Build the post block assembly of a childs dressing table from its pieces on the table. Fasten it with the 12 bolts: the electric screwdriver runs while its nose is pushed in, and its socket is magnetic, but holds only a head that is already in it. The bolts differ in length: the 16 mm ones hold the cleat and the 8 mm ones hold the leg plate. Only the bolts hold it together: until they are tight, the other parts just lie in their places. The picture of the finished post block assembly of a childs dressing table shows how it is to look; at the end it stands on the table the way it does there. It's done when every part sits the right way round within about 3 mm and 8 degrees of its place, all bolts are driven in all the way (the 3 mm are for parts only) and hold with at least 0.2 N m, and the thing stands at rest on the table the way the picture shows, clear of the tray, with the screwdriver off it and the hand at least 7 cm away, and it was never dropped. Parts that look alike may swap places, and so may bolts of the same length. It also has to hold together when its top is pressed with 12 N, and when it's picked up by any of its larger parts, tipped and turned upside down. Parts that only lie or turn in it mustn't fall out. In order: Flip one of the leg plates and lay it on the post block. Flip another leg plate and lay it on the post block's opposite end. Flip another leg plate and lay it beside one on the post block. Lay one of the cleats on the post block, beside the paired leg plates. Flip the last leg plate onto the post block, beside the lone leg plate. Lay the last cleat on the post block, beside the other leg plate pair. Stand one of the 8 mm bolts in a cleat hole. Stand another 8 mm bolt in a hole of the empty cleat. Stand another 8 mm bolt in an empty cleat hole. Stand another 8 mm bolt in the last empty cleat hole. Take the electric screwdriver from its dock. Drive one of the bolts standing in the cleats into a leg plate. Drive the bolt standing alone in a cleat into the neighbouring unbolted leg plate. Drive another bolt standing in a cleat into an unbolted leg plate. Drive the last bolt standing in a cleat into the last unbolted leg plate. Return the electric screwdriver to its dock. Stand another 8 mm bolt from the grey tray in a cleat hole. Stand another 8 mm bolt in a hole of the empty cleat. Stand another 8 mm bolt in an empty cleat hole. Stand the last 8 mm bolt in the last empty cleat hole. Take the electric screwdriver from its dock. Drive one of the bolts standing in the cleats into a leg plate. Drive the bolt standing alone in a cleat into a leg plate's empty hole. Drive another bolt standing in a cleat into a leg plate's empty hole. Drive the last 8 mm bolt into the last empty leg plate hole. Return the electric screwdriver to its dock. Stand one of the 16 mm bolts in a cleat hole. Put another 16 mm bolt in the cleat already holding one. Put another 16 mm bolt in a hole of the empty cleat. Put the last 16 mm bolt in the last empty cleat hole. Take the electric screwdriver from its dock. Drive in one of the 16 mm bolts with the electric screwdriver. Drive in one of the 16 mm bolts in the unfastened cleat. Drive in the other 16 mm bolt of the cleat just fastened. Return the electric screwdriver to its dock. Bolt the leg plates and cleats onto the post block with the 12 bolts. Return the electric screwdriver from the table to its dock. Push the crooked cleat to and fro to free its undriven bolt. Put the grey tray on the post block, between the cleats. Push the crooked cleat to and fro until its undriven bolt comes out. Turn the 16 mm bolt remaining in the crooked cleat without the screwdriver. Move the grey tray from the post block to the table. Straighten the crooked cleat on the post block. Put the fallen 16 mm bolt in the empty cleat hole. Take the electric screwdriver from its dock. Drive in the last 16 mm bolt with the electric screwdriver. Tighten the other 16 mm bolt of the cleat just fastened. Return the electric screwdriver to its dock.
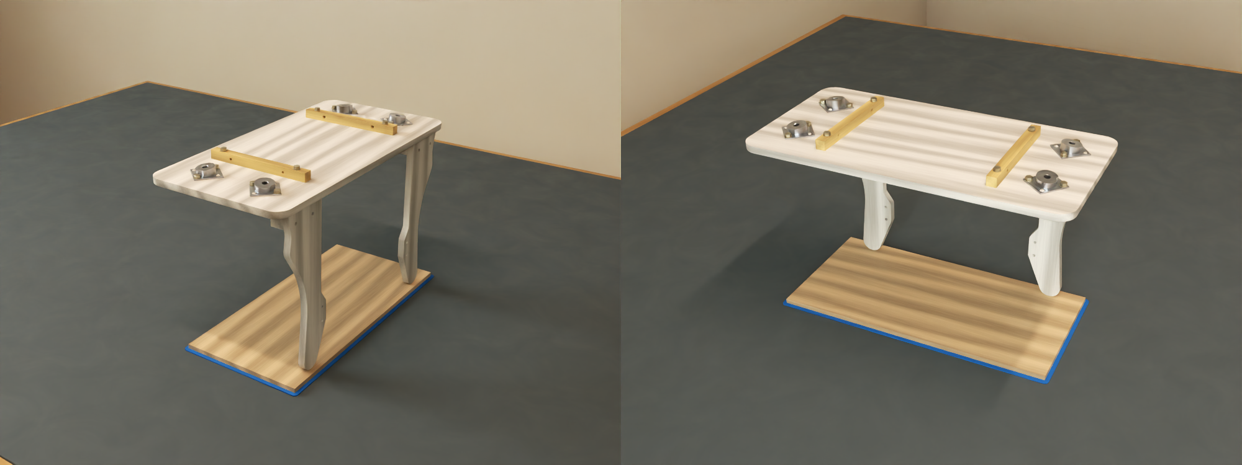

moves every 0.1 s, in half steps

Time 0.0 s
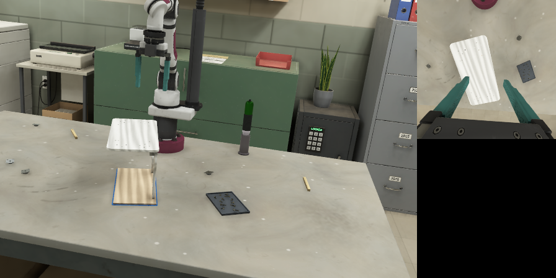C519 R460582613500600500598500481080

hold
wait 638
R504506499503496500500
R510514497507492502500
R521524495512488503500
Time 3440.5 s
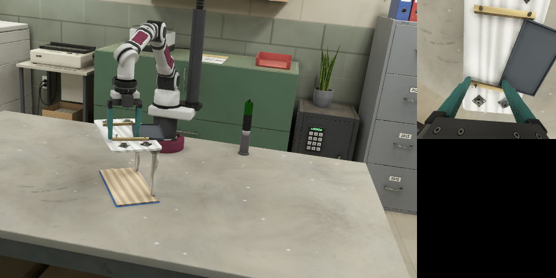C519 R443617587500600500591500541072

hold
hold
hold
hold
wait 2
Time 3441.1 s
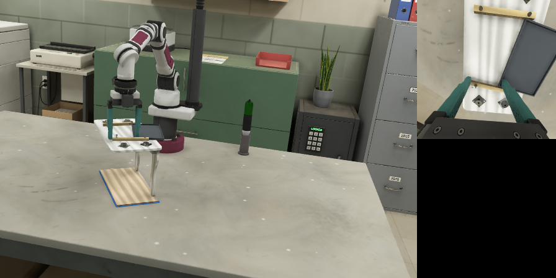C519 R443617587500600500591500541072

hold
hold
hold
hold
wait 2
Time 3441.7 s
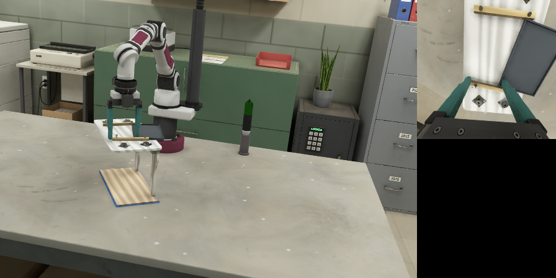C519 R443617587500600500591500541072

hold
hold
hold
hold
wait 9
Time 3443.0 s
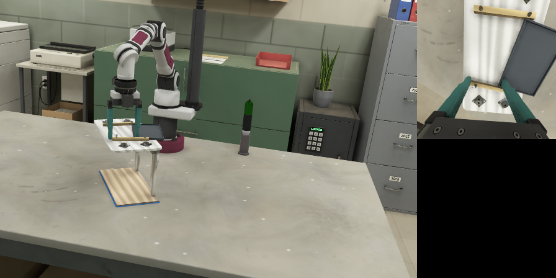C519 R443617587500600500591500541072

hold
hold
hold
hold
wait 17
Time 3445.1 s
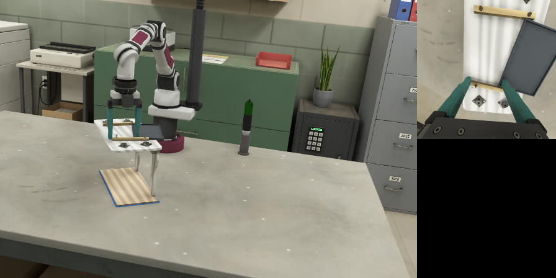C519 R443617587500600500591500541072

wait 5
R500500500500498500514
hold
hold
hold
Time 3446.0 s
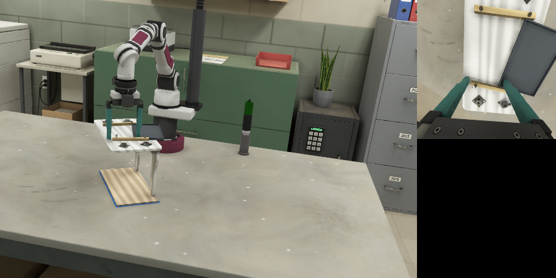C519 R443617587500600500591500541080

hold
R500492500
R500484500
R502478499
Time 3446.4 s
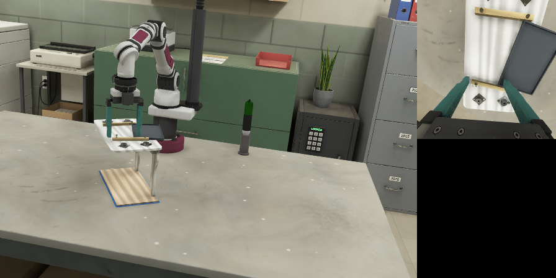C519 R443616587500600500591500541080

R500478500500496500500
R501486502500462500500
R500494500500420500500
R500500500500396500500
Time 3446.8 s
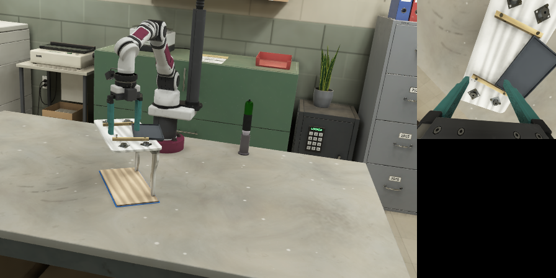C519 R443612587500600501569500572080

R500500500500392500500
R500500500500390500500
R500500500500392500500
R500500500500392500500
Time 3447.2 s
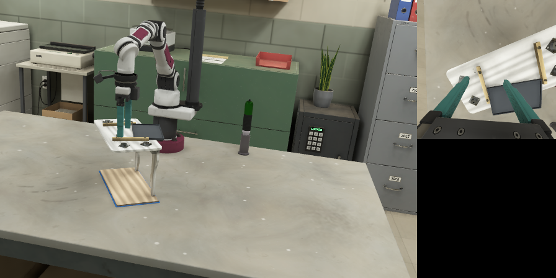C519 R443613587500600501498499600080

R500500497498396501500
R499500478498430501500
R496498458500472500500
R496498448
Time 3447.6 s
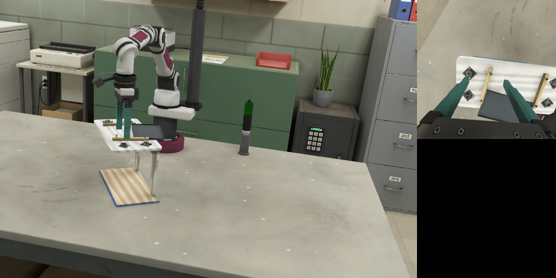C519 R443612581499600501458498591080

R496500448
R498502464
hold
R499508496
